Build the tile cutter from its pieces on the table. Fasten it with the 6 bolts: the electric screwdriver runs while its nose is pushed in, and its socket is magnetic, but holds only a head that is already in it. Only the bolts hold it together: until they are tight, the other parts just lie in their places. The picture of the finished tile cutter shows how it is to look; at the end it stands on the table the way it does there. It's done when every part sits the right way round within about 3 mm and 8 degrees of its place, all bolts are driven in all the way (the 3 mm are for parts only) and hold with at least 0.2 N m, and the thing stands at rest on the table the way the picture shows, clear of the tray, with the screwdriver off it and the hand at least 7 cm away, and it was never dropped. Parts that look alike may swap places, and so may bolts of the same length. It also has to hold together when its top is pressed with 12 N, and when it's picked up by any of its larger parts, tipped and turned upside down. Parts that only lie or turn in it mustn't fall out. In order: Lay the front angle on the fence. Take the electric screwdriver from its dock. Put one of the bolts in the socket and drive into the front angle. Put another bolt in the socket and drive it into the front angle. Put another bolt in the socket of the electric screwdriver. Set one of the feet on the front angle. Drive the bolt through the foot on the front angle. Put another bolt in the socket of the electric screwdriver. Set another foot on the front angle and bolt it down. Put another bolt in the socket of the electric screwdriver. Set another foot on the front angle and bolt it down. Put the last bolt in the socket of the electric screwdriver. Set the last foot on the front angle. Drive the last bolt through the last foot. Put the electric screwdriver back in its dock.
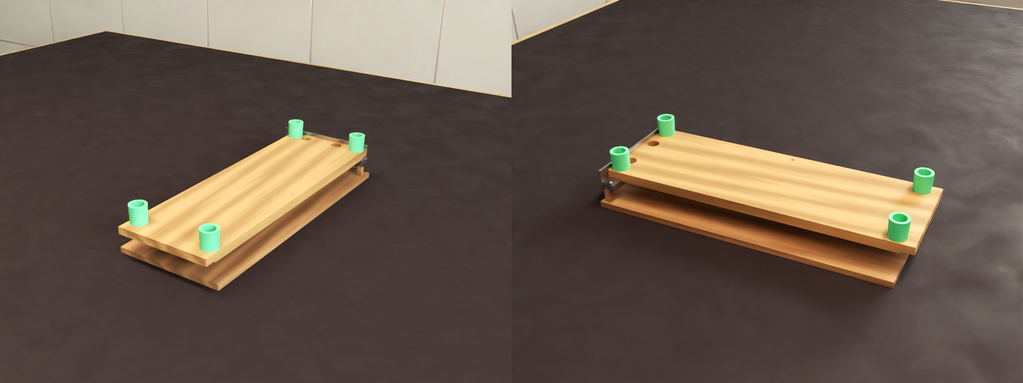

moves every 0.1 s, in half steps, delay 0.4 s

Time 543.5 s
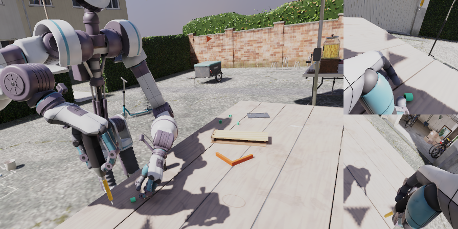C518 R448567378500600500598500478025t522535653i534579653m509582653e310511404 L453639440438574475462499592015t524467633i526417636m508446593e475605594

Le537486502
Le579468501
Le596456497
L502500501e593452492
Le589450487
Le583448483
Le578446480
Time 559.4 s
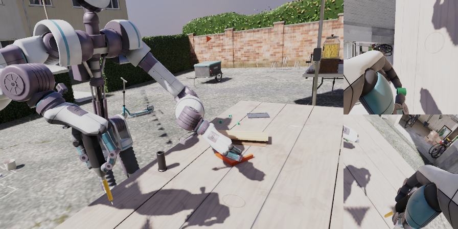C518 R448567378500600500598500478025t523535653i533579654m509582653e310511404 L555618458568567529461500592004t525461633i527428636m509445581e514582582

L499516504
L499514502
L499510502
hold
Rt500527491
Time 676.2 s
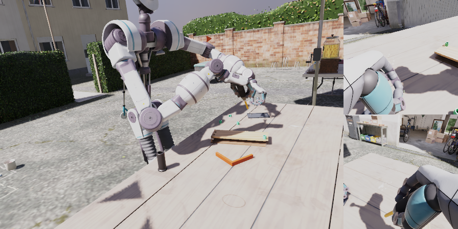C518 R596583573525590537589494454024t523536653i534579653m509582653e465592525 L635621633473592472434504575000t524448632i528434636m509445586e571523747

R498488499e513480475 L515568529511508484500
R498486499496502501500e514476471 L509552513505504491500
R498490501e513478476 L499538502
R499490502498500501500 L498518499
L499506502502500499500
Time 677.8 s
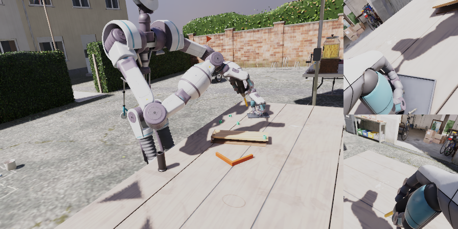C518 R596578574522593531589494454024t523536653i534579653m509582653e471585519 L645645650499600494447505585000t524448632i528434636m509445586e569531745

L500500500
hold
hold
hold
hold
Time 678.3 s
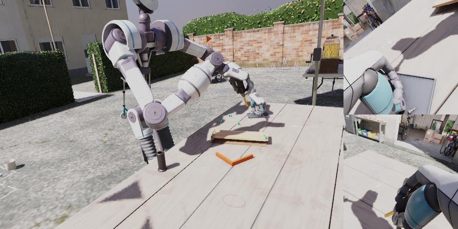C518 R596578574522593531589495454024t523536653i534579653m509582653e471586519 L645646650499600494447505585000t524448632i528434636m509445586e569531745

Lt500501501i500501499m500500501
L500500500500498500500i500500499m500500503
Lt500506501i499496499m499499504
Lt500509501i499493499m500500503
Lt501510502i499493500m500500503
Lt501508501
Lt501502501i500499501m500500502
Rt502526492 Li500499500m500500502
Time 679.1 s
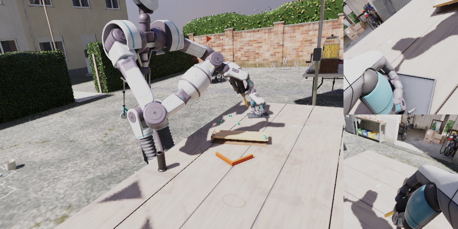C518 R596578574522593531589494454024t523536653i534579653m509582653e471585519 L645646650499600494446505584000t524449632i527433635m509445589e569531745

Lt499500500
L500498500
Rt502526491 L503488503
L509474506
L512468509
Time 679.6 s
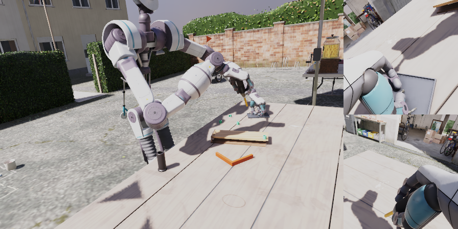C518 R596578574522593531589494454024t523536653i534579653m509582653e471585519 L645646650499600494446505584002t525458634i527426635m509445592e569531745

L511472507
L507482504
hold
hold
L500500500
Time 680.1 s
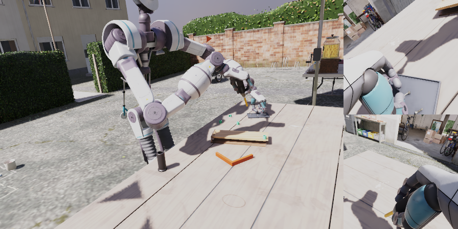C518 R596578574522593531589494454024t523536653i534579653m509582653e471585519 L647641651499600494446505584002t524459633i527425635m509445593e570528747

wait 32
Rm500487495
hold
hold
hold
hold
hold
hold
hold
hold
hold
hold
hold
hold
hold
hold
hold
hold
hold
hold
hold
hold
hold
hold
hold
L498502499500498500500
L496506499500492500500
L495512496500484500500t500499500
L491516494500478500500
L491520494498480499500
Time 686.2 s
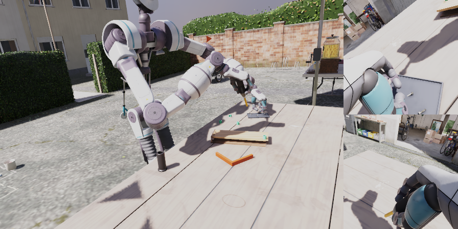C518 R596578574522593531589494454024t523536653i534579653m509582653e471585519 L647639652499600494446505584002t524459633i527425635m509445593e570527747

L495522496499486498500
L496520499501492498500
L500510500
L500502500500498500500
hold
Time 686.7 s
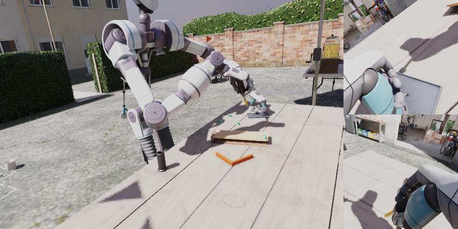C518 R596578573522593531589494454024t523536653i534579653m509582653e471585519 L646643650500600493435505576002t524458633i527425635m509445593e570527747

hold
hold
hold
hold
hold
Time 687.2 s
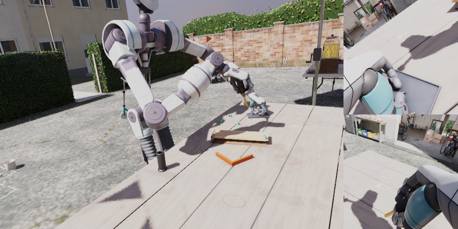C518 R596578574522593531589494454024t523536653i534579653m509582653e471585519 L646645650500600493432505573002t524458633i527425635m509445593e568530747

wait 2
L500500500
L500502500
hold
L500502500
L500502500t500498500i500502500
Rm499487495 Lt500499500i500501500
Lt500498499i500502499m500500498
Lt501496498i501504498m500501496
Lt501495498i501505498
Lm500500496
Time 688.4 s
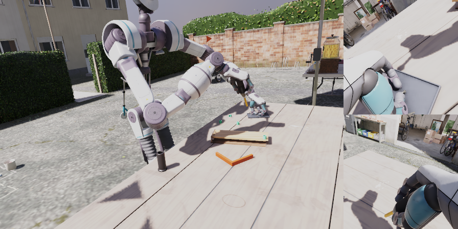C518 R596578574522593531589494454024t523536653i534579653m509582653e471585519 L646646650500600493432505573001t524457633i527426635m509445593e568530747

Lt500497499m500500496
L500502500i500502500m500500496
Lt500498500m500500496
L500502500t499503502i499498502m500500503
L500504500t500502503i500499502m500500508
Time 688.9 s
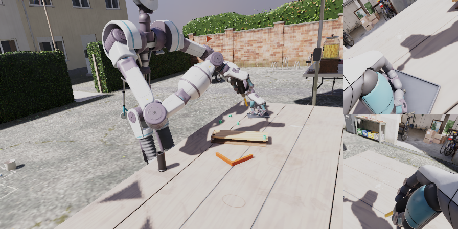C518 R596578574522593531589494454024t523536653i533579654m508582653e471585519 L646646650500600493432505573000t525452631i528431633m509446589e568530747

Lt499499502i500503502
L498504501
Lt499498502
L500502500t500501501i500502499
Ri498489496 Lt501499500i501504497m500500497
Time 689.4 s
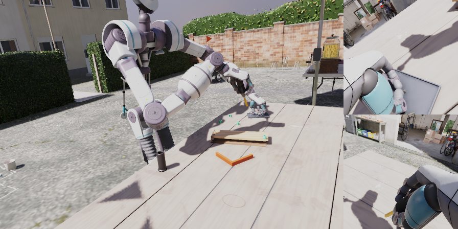C518 R596578574522593531589494454024t523536653i533579654m508582653e471585519 L646646650500600493432505573000t524451631i527431635m509446588e568531746

L500504500t501497499i501506496m500501496
hold
Lm500500496
Lm500500496
Lm500500496
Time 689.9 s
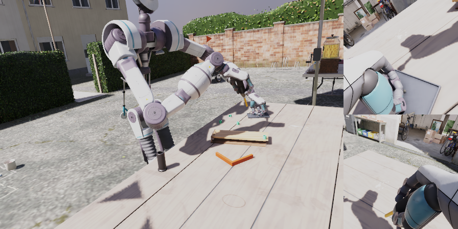C518 R596578574522593531589494454024t523536653i533580653m508582653e471586519 L646646650500600493432505573000t524449632i527433636m509446592e568530747

Lm500500496
Lm500500496
Lm500500496
Lm500500497
Lm500499497
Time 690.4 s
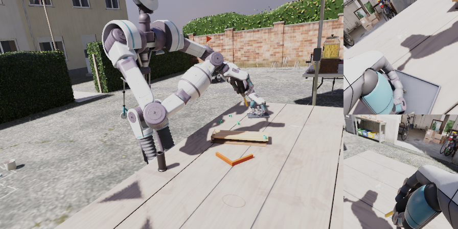C518 R596578574522593531589494454024t523536653i533580653m508582653e471586519 L646646650500600493432505573000t524449632i528434635m509447586e568531746

Rt501525491
Lm500498499
Lm500498499
Le496508501
hold
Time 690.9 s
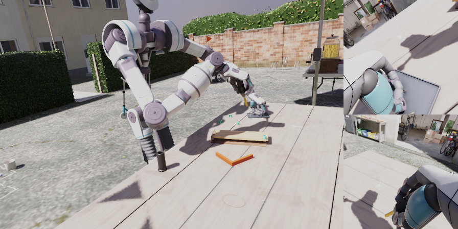C518 R596578574522593531589494454024t523536653i533580653m508582653e471586519 L646646650500600493432505573000t524449632i528434635m509446580e568531746

hold
hold
hold
hold
hold
hold
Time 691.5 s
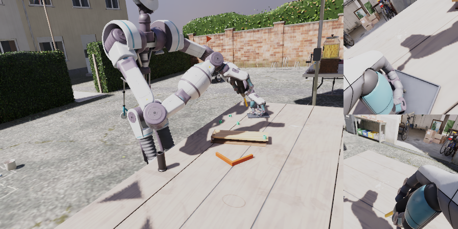C518 R596578574522593531589494454024t523536653i533580653m508582653e471586519 L646646650500600493432505573000t524449632i528434635m509444578e568531747

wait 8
Rt500525492
hold
Rm501487495
hold
hold
hold
hold
